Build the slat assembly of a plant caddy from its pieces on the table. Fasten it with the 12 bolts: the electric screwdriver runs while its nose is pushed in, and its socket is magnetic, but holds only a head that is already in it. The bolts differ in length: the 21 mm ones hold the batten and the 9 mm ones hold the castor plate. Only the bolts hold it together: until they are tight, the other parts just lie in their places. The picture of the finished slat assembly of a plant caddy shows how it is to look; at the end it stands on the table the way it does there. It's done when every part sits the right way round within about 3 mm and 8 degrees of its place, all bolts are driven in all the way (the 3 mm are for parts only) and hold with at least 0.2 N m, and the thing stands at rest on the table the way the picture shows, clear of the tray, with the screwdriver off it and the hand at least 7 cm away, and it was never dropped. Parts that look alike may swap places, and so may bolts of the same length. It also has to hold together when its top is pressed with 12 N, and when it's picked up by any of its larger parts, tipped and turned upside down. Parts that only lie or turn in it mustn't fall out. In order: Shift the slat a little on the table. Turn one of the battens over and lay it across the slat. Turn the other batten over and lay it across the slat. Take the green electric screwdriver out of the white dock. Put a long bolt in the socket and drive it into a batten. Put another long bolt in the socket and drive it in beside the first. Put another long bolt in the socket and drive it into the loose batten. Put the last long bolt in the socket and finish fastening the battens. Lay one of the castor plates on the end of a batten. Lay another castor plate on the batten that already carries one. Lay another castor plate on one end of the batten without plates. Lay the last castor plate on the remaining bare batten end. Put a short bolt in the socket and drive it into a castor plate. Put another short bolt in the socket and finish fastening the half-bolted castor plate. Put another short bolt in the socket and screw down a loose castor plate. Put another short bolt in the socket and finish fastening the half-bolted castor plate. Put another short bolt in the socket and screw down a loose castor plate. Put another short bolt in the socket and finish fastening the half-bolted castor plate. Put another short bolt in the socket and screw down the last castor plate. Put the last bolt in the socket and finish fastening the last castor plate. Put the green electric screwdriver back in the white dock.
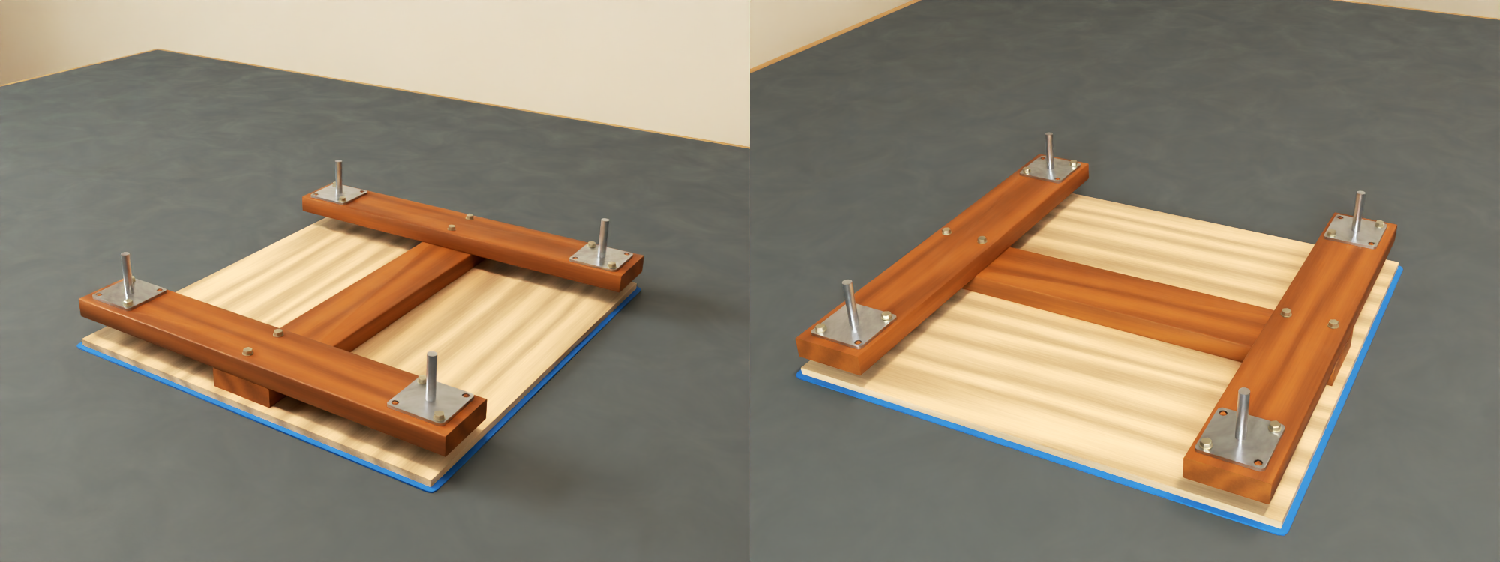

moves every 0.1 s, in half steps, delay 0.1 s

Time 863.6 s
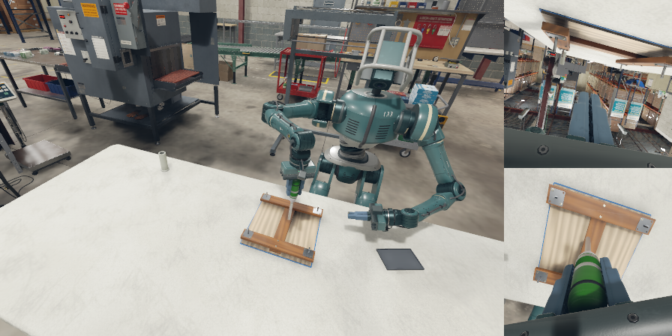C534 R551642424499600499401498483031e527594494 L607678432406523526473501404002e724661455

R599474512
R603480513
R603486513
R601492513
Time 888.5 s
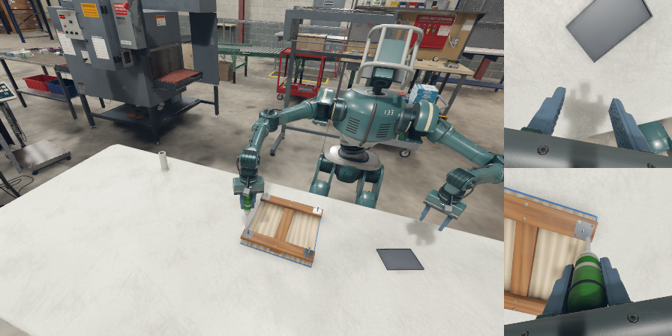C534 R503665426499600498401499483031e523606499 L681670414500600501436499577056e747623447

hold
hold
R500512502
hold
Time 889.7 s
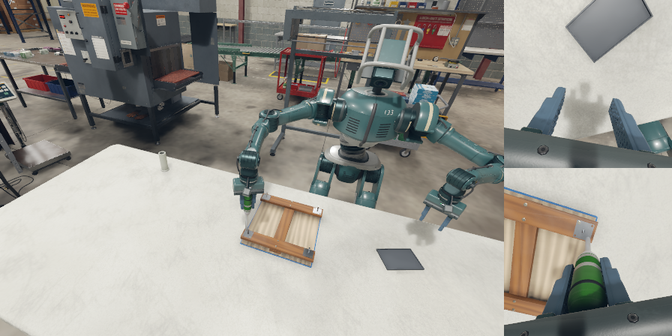C534 R503666426499600498401498483031e523606499 L681670414500600501436499577056e747623447

hold
hold
R500512502
hold
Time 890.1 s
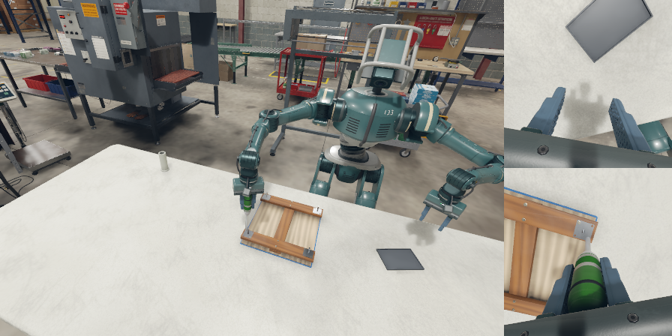C534 R503666426499600498401499483031e523606499 L681670414500600501436499577056e747623447

hold
hold
hold
hold
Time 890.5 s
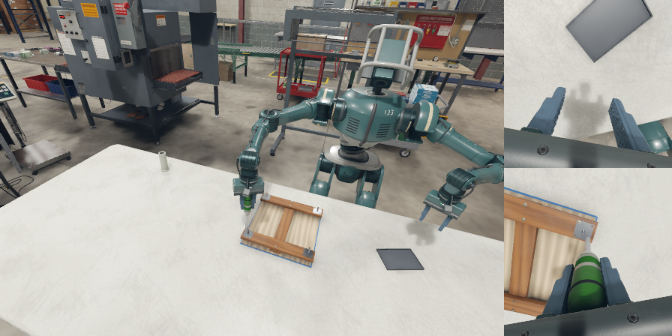C534 R503666426499600498401499483031e523606499 L681670414500600501436499576056e747623447

hold
hold
hold
hold
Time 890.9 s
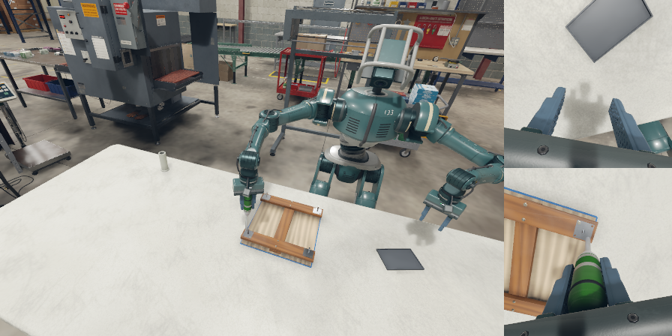C534 R503666426499600498401499483031e523606499 L681670414500600501436499577056e747623447

hold
hold
hold
hold
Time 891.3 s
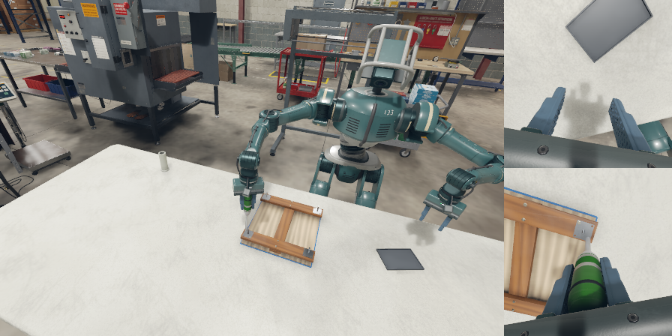C534 R503666426499600498401499483031e523606499 L681670414500600501436499577056e747623447

hold
hold
hold
hold
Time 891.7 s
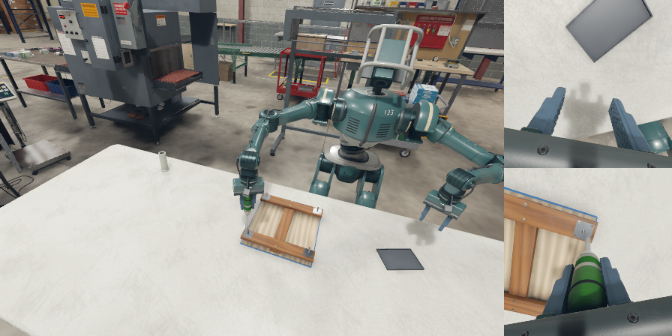C534 R503666426499600498401499483031e523606499 L681670414500600501436499577056e747623447

hold
hold
hold
hold
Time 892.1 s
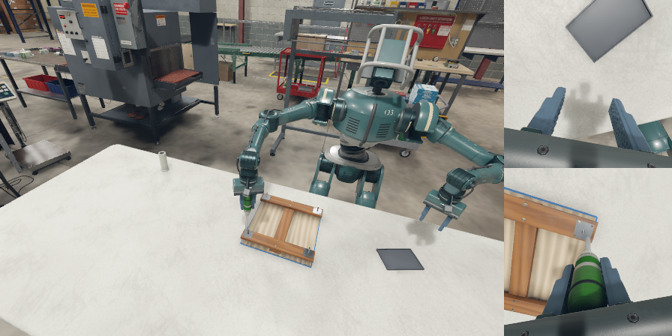C534 R503666426499600498401499483031e523606499 L681670414500600501436499577056e747623447

hold
R500506502
R500500502
R500500502
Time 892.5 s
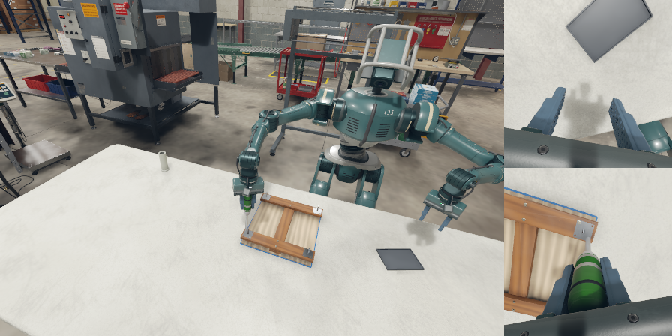C534 R503666426499600498401499483031e523606499 L681670414500600501436499576056e747623447

hold
R500506502
R500508502
R500512502
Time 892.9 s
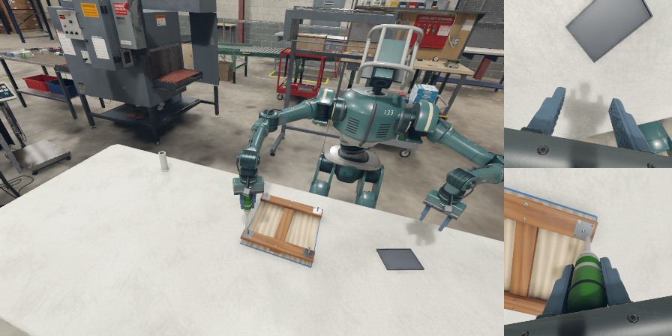C534 R503666426499600498401499483031e523606499 L681670414500600501436499576056e747623447

R500514500
hold
R500512502
hold
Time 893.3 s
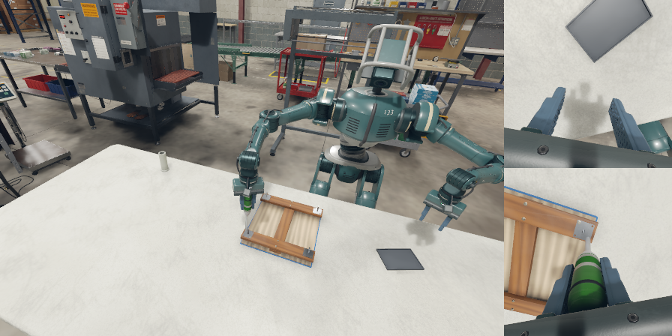C534 R503666426499600498401499483031e523606499 L681670414500600501436499577056e747623447

hold
hold
hold
hold
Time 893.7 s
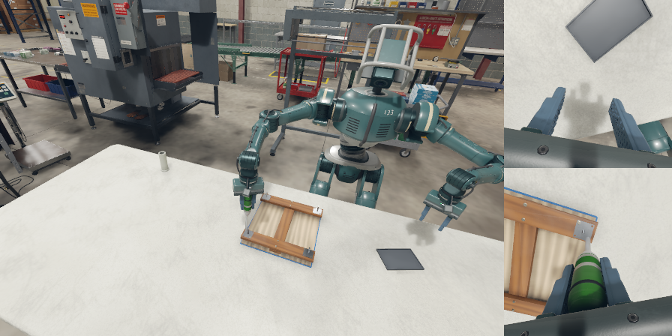C534 R503666426499600498401499483031e523606499 L681670414500600501436499577056e747623447

hold
hold
hold
hold
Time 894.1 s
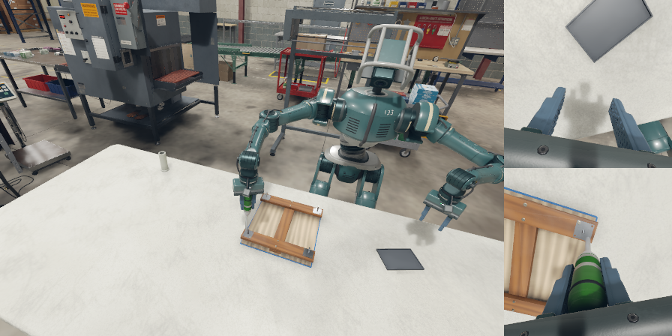C534 R503666426499600498401499483031e523606499 L681670414500600501436499577056e747623447

hold
hold
hold
hold
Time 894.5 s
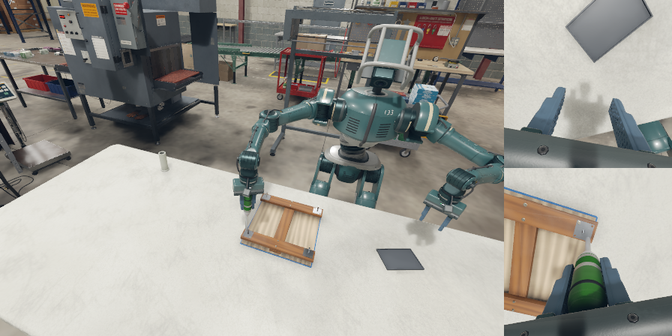C534 R503666426499600498401499483031e523606499 L681670414500600501436499577056e747623447

hold
hold
hold
hold
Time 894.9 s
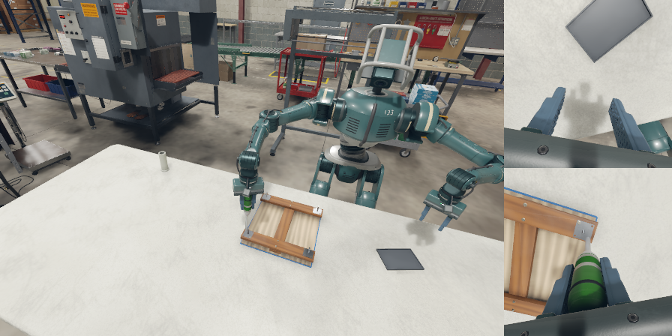C534 R503666426499600498401499483031e523606499 L681670414500600501436499577056e747623447

hold
hold
hold
hold
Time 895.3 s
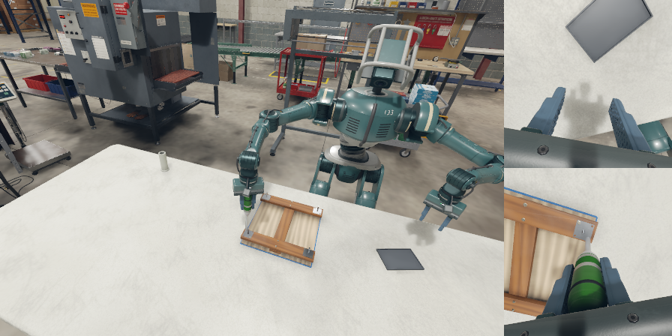C534 R503666426499600498401499483031e523606499 L681670414500600501436499577056e747623447

hold
hold
hold
hold
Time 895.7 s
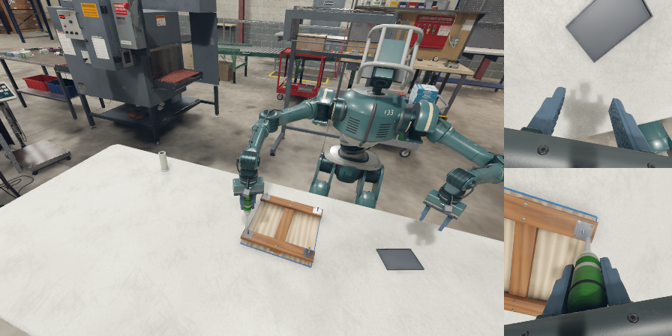C534 R503666426499600498401499483031e523606499 L681670414500600501436499577056e747623447

hold
hold
hold
hold
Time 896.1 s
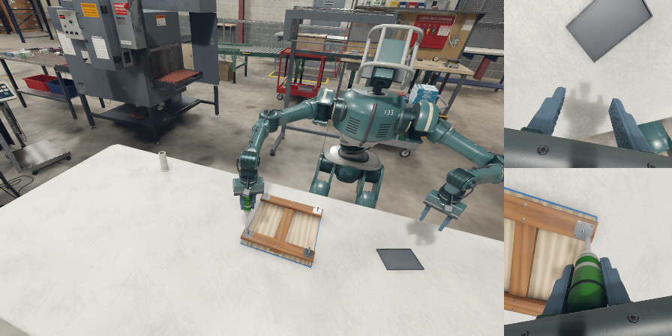C534 R503666426499600498401499483031e523606499 L681670414500600501436499577056e747623447

hold
hold
hold
hold
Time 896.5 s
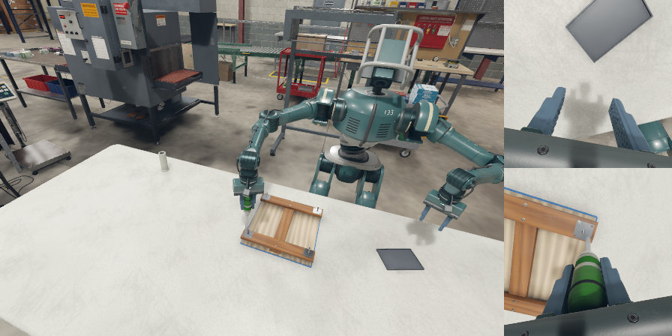C534 R503666426499600498401499483031e523606499 L681670414500600501436499577056e747623447

hold
hold
hold
R500508502 L502498498
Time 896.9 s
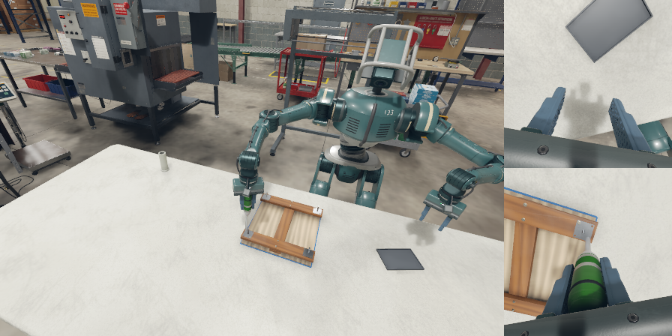C534 R503666426499600498401499483031e523606499 L681670414500600501436499577056e747623447

R500498502 L510482495
R500484502 L523464492
R500468502 L537444489
R500448502 L545430486
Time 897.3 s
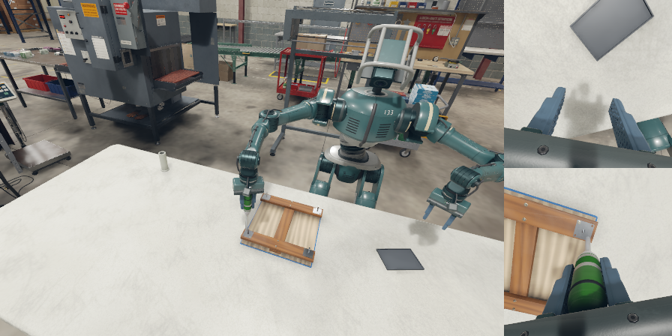C534 R503663426499600499401499483031e523605499 L686662412500600501436499576056e750620449

R502452500 L541440487
R500466502 L531458491
R494476518 L517478493
R487482539
